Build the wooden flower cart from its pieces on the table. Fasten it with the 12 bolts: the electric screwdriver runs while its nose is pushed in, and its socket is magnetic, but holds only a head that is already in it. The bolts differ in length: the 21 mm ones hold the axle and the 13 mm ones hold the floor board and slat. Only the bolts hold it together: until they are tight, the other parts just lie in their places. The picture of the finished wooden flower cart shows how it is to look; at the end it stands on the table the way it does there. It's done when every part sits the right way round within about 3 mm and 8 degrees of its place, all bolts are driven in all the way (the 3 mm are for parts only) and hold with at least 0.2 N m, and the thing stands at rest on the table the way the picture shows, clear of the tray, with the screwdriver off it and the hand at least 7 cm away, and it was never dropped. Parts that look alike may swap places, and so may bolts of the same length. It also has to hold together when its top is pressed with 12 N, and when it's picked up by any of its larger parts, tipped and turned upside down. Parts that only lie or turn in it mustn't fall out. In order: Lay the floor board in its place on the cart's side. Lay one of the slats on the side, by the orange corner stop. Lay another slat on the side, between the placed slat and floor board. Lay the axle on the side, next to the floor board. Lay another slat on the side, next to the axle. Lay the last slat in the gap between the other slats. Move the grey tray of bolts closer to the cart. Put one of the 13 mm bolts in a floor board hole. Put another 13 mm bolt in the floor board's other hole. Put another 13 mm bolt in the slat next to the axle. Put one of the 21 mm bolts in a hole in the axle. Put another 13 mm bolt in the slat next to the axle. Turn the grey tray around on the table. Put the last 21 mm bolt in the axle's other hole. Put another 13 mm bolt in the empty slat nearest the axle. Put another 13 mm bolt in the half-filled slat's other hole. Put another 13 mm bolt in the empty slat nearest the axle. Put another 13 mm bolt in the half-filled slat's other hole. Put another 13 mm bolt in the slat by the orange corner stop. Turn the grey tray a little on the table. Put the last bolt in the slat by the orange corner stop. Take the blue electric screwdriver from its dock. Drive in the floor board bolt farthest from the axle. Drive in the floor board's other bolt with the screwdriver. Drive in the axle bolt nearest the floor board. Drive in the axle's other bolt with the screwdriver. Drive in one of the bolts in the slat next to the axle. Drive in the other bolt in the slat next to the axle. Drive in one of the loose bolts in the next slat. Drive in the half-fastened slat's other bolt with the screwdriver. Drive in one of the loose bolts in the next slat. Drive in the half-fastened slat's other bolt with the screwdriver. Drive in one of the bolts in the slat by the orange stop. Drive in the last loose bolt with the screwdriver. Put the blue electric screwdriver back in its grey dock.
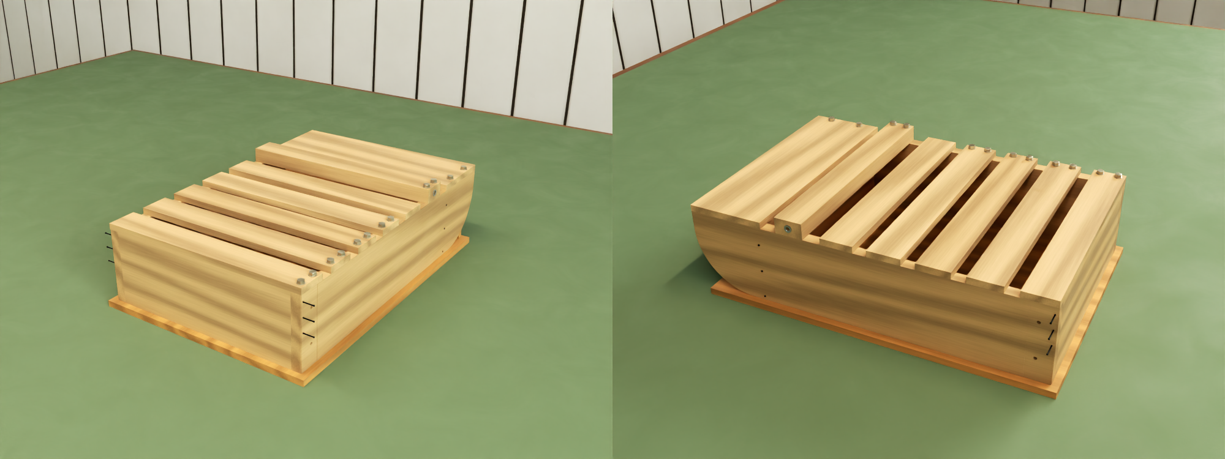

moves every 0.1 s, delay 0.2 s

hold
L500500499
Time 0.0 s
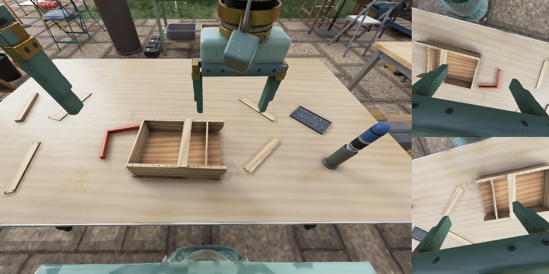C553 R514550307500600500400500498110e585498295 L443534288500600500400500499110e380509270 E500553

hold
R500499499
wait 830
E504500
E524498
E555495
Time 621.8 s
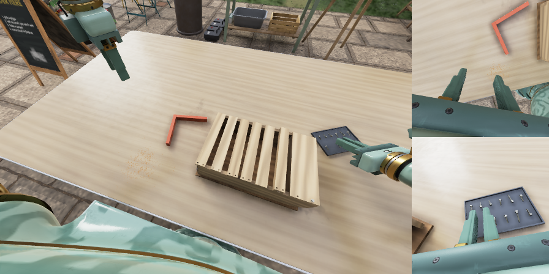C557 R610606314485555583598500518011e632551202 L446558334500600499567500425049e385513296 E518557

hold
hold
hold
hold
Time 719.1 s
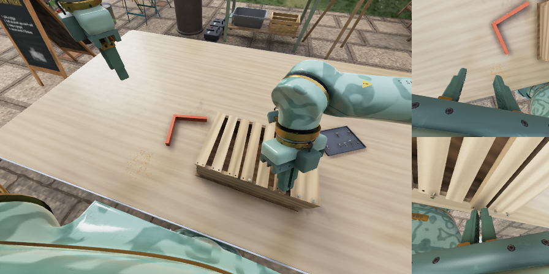C557 R544587274514589456594502534006e604530272 L444554336500600499567500426049e384510297 E518557

hold
hold
hold
hold
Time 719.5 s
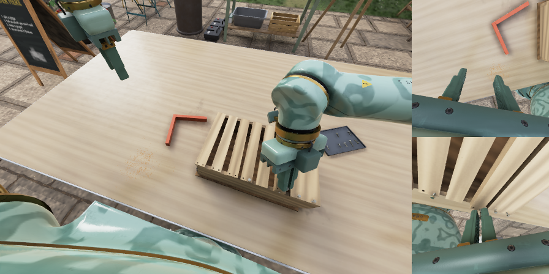C557 R544587274514589456594502534006e604530272 L444554336500600499567500426049e384510297 E518557

hold
hold
hold
hold
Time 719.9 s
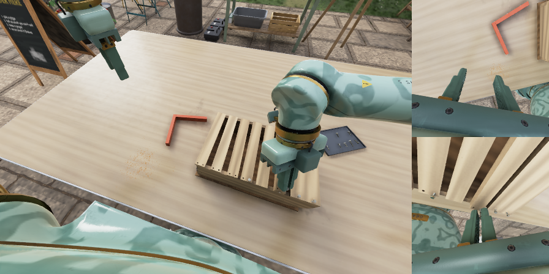C557 R544587274514589456594502534006e604530272 L444554336500600499567500426049e384510297 E518557

hold
hold
hold
hold
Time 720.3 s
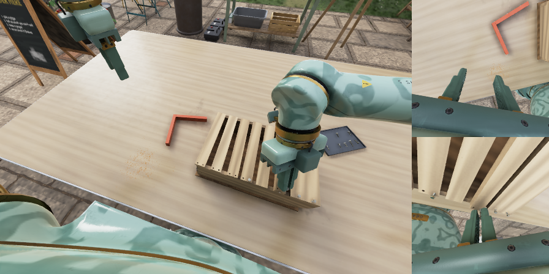C557 R544587274514589456594502534006e604530272 L444554336500600499567500426049e384510297 E518557

hold
hold
hold
hold
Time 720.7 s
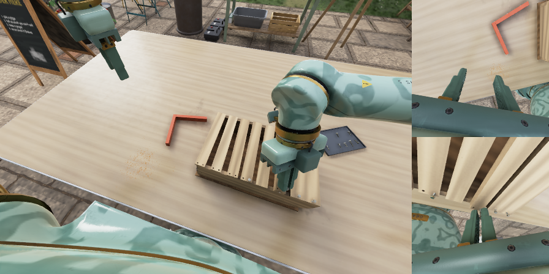C557 R544587274514589456594502534006e604530272 L444554336500600499567500426049e384510297 E518557

hold
hold
hold
hold
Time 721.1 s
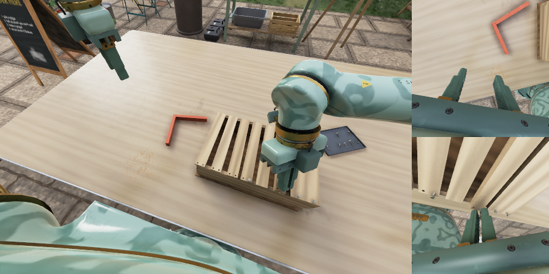C557 R544587274514589456594502534006e604530272 L444554336500600499567500426049e384510297 E518557

hold
hold
hold
hold
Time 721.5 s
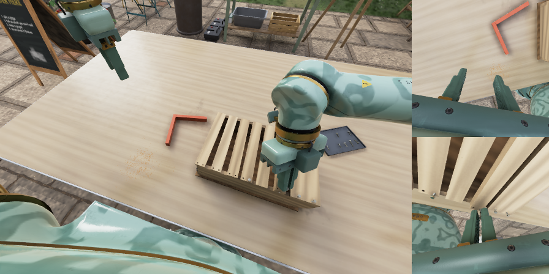C557 R544587274514589456594502534006e604530272 L444554336500600499567500426049e384510297 E518557

R500501499
hold
R500502499
R500503499
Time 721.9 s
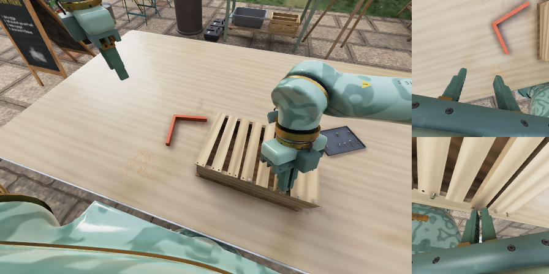C557 R544588274514589456594502534006e604530272 L444554336500600499567500426049e384510297 E518557

R499503499
R499502499
hold
R500500499500500500505
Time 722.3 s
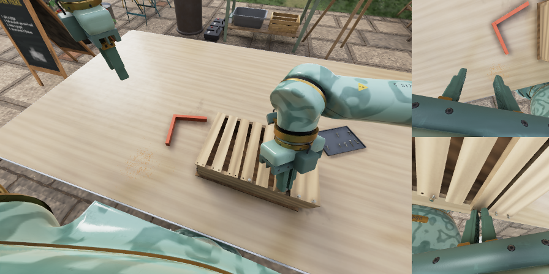C557 R544589274514589456594502534006e604531272 L444554336500600499567500426049e384510297 E518557

hold
hold
hold
hold
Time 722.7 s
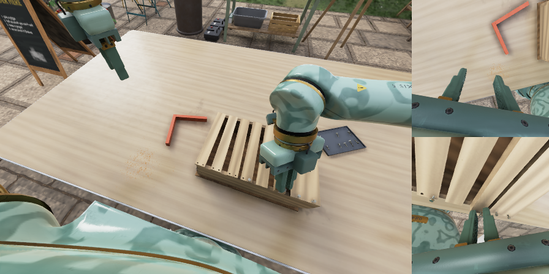C557 R544589274514589456594502534011e604531272 L444554336500600499567500426049e384510297 E518557

hold
R500498499
R500497499
R500494499
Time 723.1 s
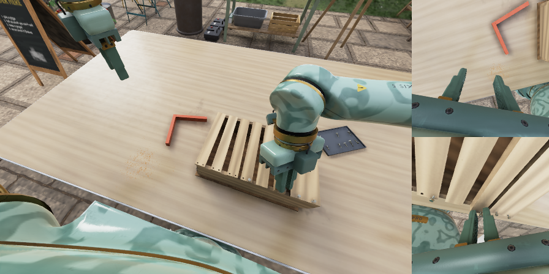C557 R544589274514589456594502534011e604531272 L444554336500600499567500426049e384510297 E518557

R500490499
R500489499
R501491501
R505493505501500501500
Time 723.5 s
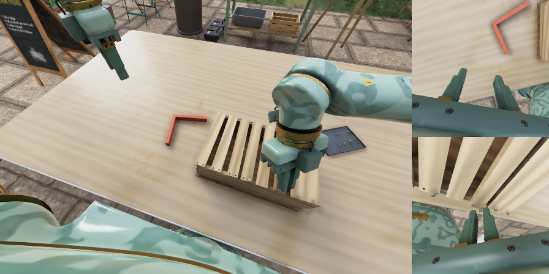C557 R544585274514589456594502534011e604529272 L444554336500600499567500426049e384510297 E518557

R511493512504500501500
R518494518507500502500
R526496525510500503500
R533499530513501503500
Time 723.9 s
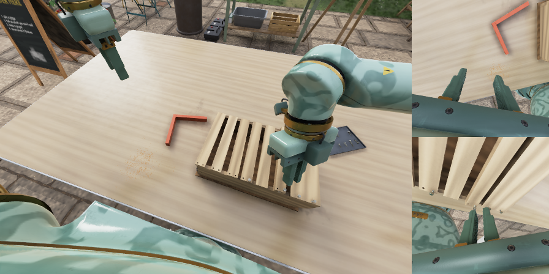C557 R549582279512591461594502534011e607525268 L444554336500600499567500426049e384510297 E518557

R537501535515501504500
R539503536516500504500
R540503534516500504500
R541503533517501504500
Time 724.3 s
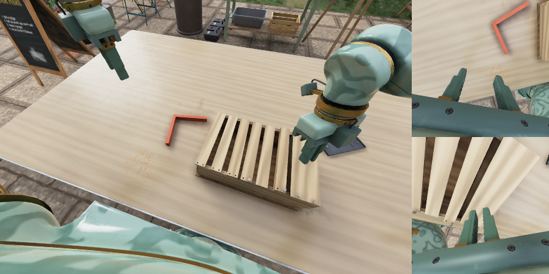C557 R564583293506598480594501533011e616524258 L444554336500600499567500426049e384510297 E518557

R542505531518501505500
R544507530519501505500
R546509528520501505500
R546510526521501505500
